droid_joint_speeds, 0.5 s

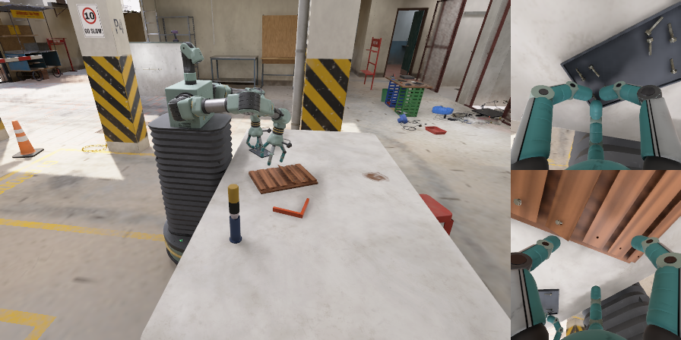R joints 102 18 -121 89 -94 87 11, 481 -111 73, -20 -11 -97, -88 -43 22, 110, tips 0 -63 147, 54 31 147, -54 31 147. L joints 78 42 -99 130 -139 100 16, 357 163 17, 0 0 -100, 72 -69 0, 12, tips 0 14 133, 12 -7 133, -12 -7 133. Torso joints 299. Base. Camera 585 -1430 702, -13 88 -47, 99 14 0

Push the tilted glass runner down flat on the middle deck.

[-0.07, -0.02, 0.00, 0.00, -0.04, -0.06, 0.06, 0.22, 0.000, 0.000, 0.000, 0.000, 0.000, 0.000, 0.000, 0.000, 0.000, 0.00, 0.00, 0.00, 0.00, 0.00, 0.00, 0.00, 0.91, 0.000, 0.000, 0.000, 0.000, 0.000, 0.000, 0.000, 0.000, 0.000, 0.000, 0.000, 0.000, 0.000]
